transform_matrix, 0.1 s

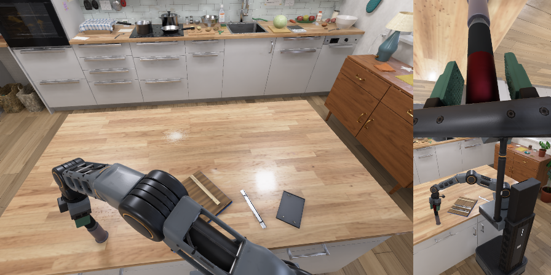R 364 552 194, -13 22 -97, -85 -53 0, 56. Base. Camera 23 161 829, 73 -5 -68, -7 -100 0
matrix: 0.512 -0.848 -0.134 0.364 -0.819 -0.530 0.222 0.552 -0.259 -0.004 -0.966 0.194; gripper: 0.056
base: 0.000 0.000 0.000

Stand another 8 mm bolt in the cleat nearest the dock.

matrix: 0.512 -0.848 -0.134 0.364 -0.819 -0.530 0.222 0.552 -0.259 -0.004 -0.966 0.196
